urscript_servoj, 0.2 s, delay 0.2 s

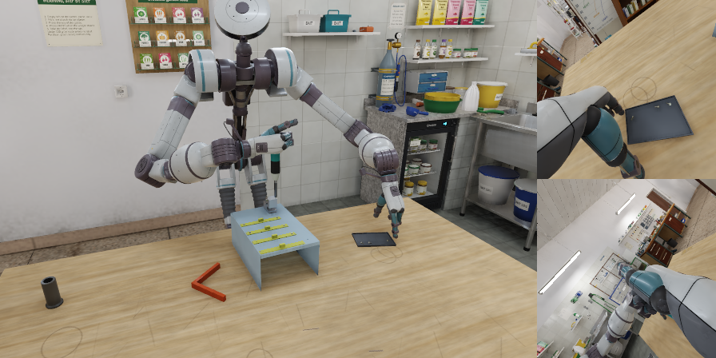R joints 42 33 -29 110 117 -51 28, 564 24 414, -54 84 2, 84 54 4, 0, tips 84 118 98, 32 50 83, 7 50 84. L joints 42 46 -31 91 41 -70 24, 709 382 56, -19 0 -98, -98 -1 19, 75, tips 21 7 153, 21 -123 155, 8 -55 93. Torso joints 530. Base. Camera 1755 -470 752, -88 30 -37, 33 94 -1
servoj([0.7318, 0.5807, -0.5018, 1.9200, 2.0358, -0.8924, 0.4957]) # right
rq_move(255) # right
set_thumb([0.084, 0.118, 0.098]) # right
set_index([0.032, 0.050, 0.083]) # right
set_middle([0.007, 0.050, 0.084]) # right
servoj([0.7365, 0.8048, -0.5464, 1.5963, 0.7237, -1.2260, 0.4192]) # left
rq_move(93) # left
set_thumb([0.021, 0.007, 0.153]) # left
set_index([0.021, -0.123, 0.155]) # left
set_middle([0.008, -0.055, 0.093]) # left
set_torso([0.530])
set_base([0.000, 0.000, 0.0000])

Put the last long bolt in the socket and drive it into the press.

servoj([0.7279, 0.5784, -0.5015, 1.9159, 2.0382, -0.8940, 0.4913]) # right
set_thumb([0.083, 0.118, 0.098]) # right
set_index([0.032, 0.053, 0.077]) # right
set_middle([0.008, 0.052, 0.076]) # right
servoj([0.7382, 0.8046, -0.5462, 1.5965, 0.7236, -1.2271, 0.4192]) # left
rq_move(94) # left
set_thumb([0.022, 0.007, 0.153]) # left
set_index([0.022, -0.123, 0.155]) # left
set_base([0.000, 0.000, -0.0001])
